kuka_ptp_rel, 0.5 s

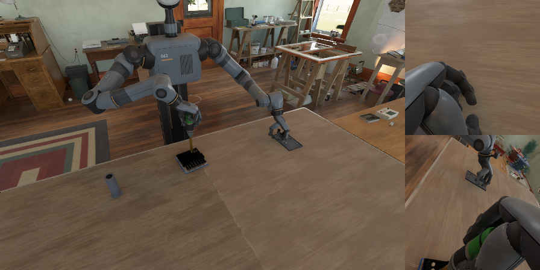R joints 33 55 -35 133 76 -71 -6, 438 -46 205, -2 3 -100, 24 97 2, 25, tips 17 18 123, 25 59 125, 6 62 124, -14 43 56. L joints -2 49 -8 104 38 -62 62, 545 395 42, 4 -41 -91, -80 -56 22, 5, tips 17 -31 107, 25 -61 109, 6 -44 75, -13 -40 67. Torso joints 648. Base. Camera 1181 -288 722, -74 30 -60, 38 92 -2

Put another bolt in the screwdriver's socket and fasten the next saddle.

R: PTP_REL {A1 0.17, A2 0.01, A3 0.14, A4 0.02, A5 0.20, A6 -0.14, A7 0.10}
R: GRIP(10.6)
L: PTP_REL {A1 4.37, A2 2.54, A3 -7.01, A4 -7.06, A5 -16.97, A6 -3.10, A7 4.83}
L: GRIP(3.9)
SET_torso({t1 -1.8})
